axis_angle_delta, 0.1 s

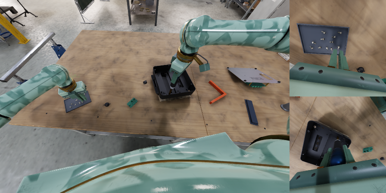R 438 -225 178, 0 1 -100, -62 79 0, 34. L 503 297 35, 0 0 -100, 18 -98 0, 7. Base. Head -11 59. Camera 153 -12 543, 50 -10 -86, -19 -98 0

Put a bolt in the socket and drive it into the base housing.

right position: 0.0 -0.1 -0.5; rotation: -0.72 0.68 -0.11 0.1; gripper: 0.0
left position: 0.1 -0.1 -0.5; gripper: 0.9
base: 0.0 0.0 0.0
head: -0.1 -0.1
